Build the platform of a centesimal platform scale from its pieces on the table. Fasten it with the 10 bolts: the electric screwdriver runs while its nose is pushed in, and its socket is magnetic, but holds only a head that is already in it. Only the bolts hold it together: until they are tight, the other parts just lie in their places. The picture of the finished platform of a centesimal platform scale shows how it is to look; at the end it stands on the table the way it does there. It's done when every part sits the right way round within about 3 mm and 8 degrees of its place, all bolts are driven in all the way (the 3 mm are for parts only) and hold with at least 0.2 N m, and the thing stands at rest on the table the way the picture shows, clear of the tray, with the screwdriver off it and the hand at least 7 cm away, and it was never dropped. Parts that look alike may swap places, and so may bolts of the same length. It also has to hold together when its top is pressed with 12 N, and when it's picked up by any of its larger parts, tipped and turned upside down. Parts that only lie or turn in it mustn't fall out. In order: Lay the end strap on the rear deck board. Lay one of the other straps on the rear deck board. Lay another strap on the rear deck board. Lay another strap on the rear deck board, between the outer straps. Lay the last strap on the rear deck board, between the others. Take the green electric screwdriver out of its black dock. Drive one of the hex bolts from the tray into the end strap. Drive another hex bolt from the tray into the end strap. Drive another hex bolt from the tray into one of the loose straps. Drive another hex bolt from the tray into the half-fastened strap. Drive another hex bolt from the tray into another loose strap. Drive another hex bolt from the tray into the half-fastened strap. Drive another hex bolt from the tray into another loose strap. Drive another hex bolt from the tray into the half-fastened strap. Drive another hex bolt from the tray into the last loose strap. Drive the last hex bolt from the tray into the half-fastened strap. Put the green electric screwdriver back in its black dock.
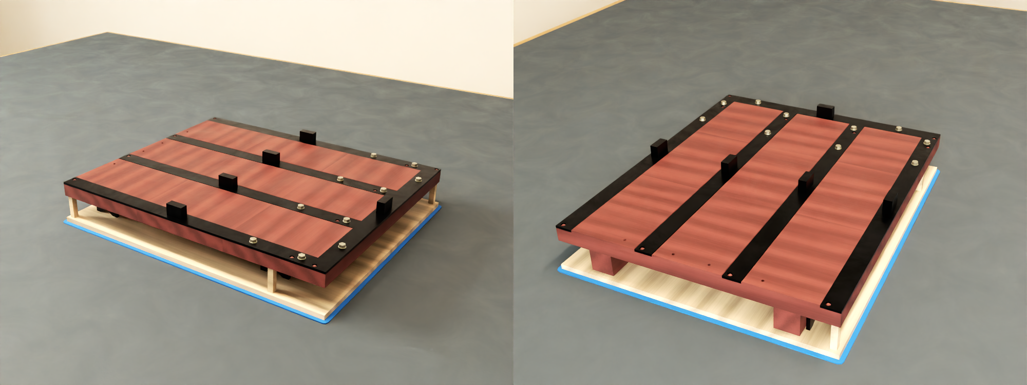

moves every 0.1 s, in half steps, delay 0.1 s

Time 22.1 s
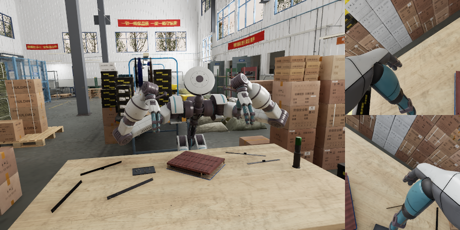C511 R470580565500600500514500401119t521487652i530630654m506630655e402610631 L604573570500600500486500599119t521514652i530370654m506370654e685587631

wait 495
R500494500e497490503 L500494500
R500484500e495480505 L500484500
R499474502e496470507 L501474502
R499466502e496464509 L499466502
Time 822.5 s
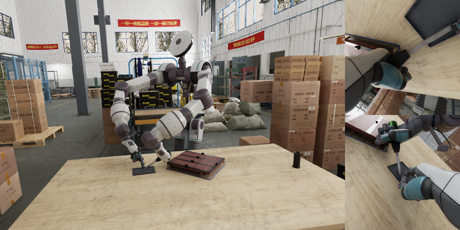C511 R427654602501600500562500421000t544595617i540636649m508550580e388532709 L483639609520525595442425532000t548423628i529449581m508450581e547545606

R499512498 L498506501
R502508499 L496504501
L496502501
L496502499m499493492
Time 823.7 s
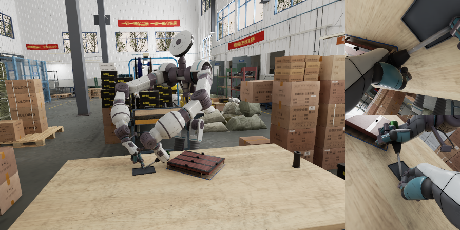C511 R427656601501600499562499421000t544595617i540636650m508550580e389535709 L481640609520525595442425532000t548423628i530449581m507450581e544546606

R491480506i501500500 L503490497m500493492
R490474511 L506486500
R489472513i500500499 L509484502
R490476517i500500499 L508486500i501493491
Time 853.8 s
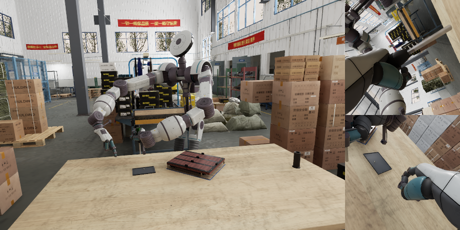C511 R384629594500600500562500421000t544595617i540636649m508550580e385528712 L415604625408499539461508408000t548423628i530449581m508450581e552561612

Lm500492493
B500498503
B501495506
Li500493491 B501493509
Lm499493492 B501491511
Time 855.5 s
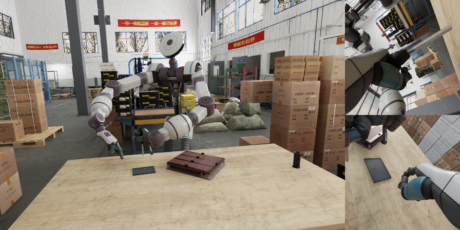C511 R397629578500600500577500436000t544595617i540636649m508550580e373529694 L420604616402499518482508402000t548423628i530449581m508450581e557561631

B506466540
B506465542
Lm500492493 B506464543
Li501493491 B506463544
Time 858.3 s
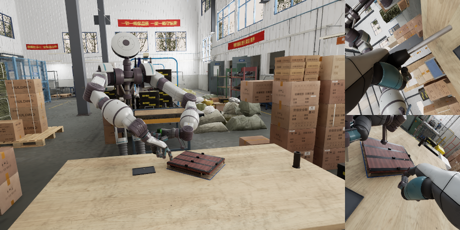C511 R475629550500600500597500523000t544595617i540636649m508550580e369528601 L460605592426498433567508426000t548423628i530449581m508450581e529561710

B504476528
Li501493491 B504478526
B503480523
B502482521
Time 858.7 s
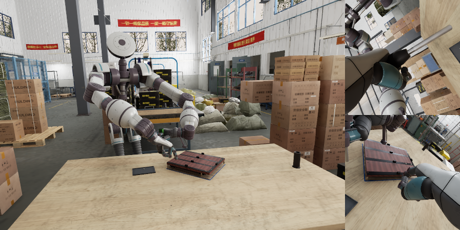C511 R483629551500600500595500531000t544595617i540636649m508550580e373528593 L464604592432498427573508432000t548423628i530449581m508450581e524561715

B502485518
B502487516
B502489513
B501491511
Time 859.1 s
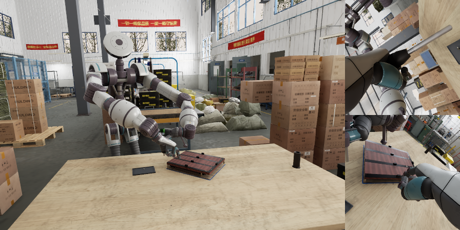C511 R488629553500600500593500536000t544595617i540636649m508550580e375528588 L467604592436498423576508436000t548423628i530449581m508450581e519561718

B501493508
Lm499493492 B501496505
B500498502
hold
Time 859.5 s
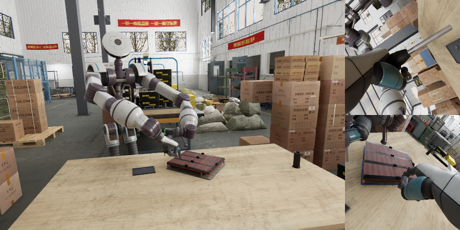C511 R490629553500600500592500538000t544595617i540636649m508550580e377528586 L468604592438498422578508438000t548423628i530449581m508450581e518561720

Lm500493492
Li501493491
hold
hold
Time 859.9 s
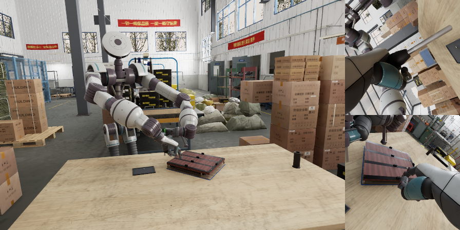C511 R490629553500600500592500538000t544595617i540636649m508550580e377528586 L468604592438498422578508438000t548423628i530449581m507450580e517561720

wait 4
R500500500
Lm501492493
hold
hold
Li500493491
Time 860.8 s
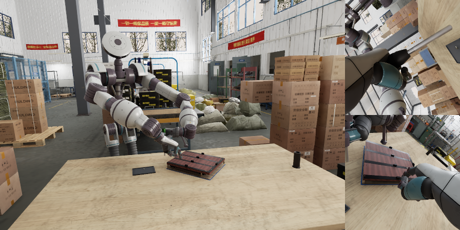C511 R490629553500600500592500538000t544595617i540636649m508550580e377528586 L468604592438498422578508438000t548423628i530449581m508450581e517561720

Lm500493492
hold
Li501493491
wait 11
Lm500493492
Li502493491
hold
hold
hold
Li501493491
hold
hold
hold
hold
hold
hold
hold
Lm500492493
hold
hold
Li500493491
hold
hold
Li501493491
hold
hold
hold
hold
hold
hold
hold
hold
Lm500493492
hold
hold
Li502493491
hold
hold
hold
Li501493491
hold
hold
hold
hold
R500490500
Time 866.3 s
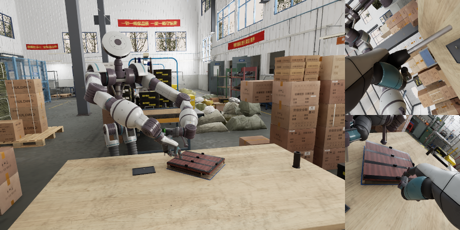C511 R490629553500600500592500538000t544595617i540636649m508550580e377528586 L468604592438498422578508438000t548423628i530449581m508450581e517561720

R498476501
R491458498500496500500
R479442497500488500500
R454444489500474500500
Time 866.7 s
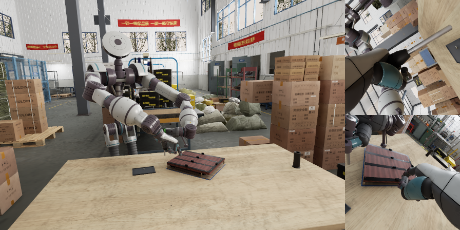C511 R489623553500600500591500540000t544595617i540636649m508550580e375525585 L468604592438498422578508438000t548423628i530449581m508450581e517561720

R424458478500456500500
R406486471502444501500
R403514469502440501500
R408538470502442501500 Li500493491
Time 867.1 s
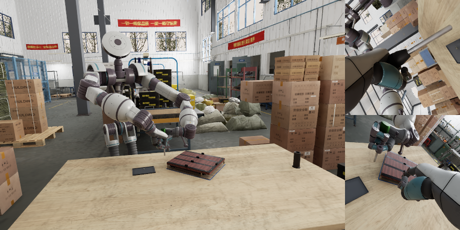C511 R473616549501600499574500568000t544595617i540636649m508550580e368522582 L468604592438498422578508438000t548423628i530449581m508450581e517561720

R415554475502444501500
R430560479501454504500
R449562486501464504500
R469552492501478504500 Li501493491
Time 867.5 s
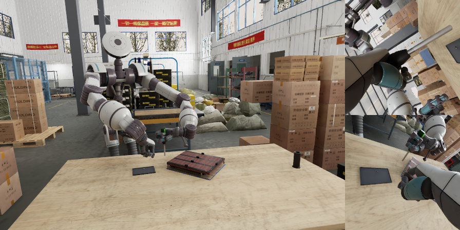C511 R457627544501600500544499590000t544595617i540636649m508550580e371531584 L468604592438498422578508438000t548423628i529449581m507450581e517561720

R487540497499490502500
R496524499
hold
hold
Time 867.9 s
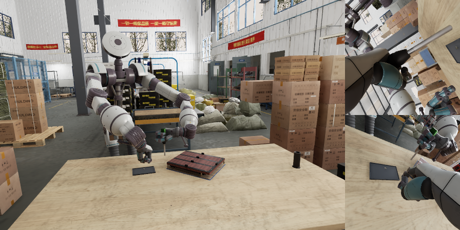C511 R454634543500600500538500593000t544595617i540636649m508550580e376537588 L468604592438498422578508438000t548423628i529449581m507450581e517561720

hold
R500502500
hold
Li502493491
hold
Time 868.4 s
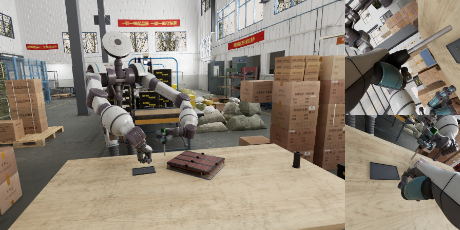C511 R454634543500600500538500593000t544595617i540636649m508550580e377537588 L468604592438498422578508438000t548423628i530449581m508450581e517561720

hold
hold
hold
hold
hold
Li501493491
hold
hold
hold
hold
hold
hold
hold
hold
hold
Li500493491
hold
hold
hold
hold
Li501493491
hold
hold
hold
hold
hold
Li502493491
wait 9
Li501493492
hold
hold
hold
hold
Li500493491
hold
hold
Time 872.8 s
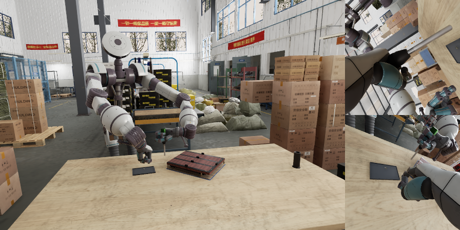C511 R454634543500600500538500593000t544595617i540636649m508550580e377537588 L468604592438498422578508438000t548423628i530449582m508450581e517561720

Li501493491
hold
L499492498501496498500
L498482494503490495500
L498480484506476490500
L494484477509464485500
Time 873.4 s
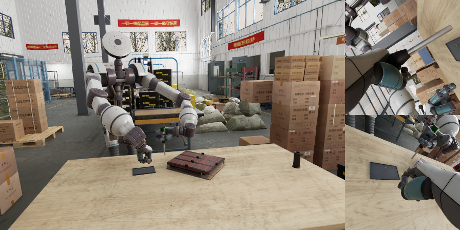C511 R454634543500600500538500593000t544595617i540636649m508550580e377537588 L468602590442500418581507442000t548423628i529449582m507450581e519560722

R497500505 L489494468512454482500
R492500508500502500500 L487500460514446482500
R486502510500504500500 L487508452516444483500
R483502513500506500500 L490514447521442484500
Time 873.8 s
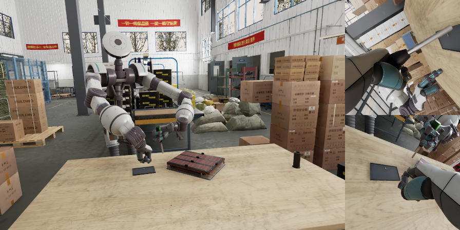C511 R453634544500600500539500592000t544595617i540636649m508550580e375537587 L468602582474511404596500474000t548423628i529449582m507450580e523558731

R480502518502506499500 L492518446523442484500i502493491
R479500522502506499500 L495522450523442486500
R476504525502508499500 L502528452524442490500
R474506527500508500500 L509532454527444491500e495432410
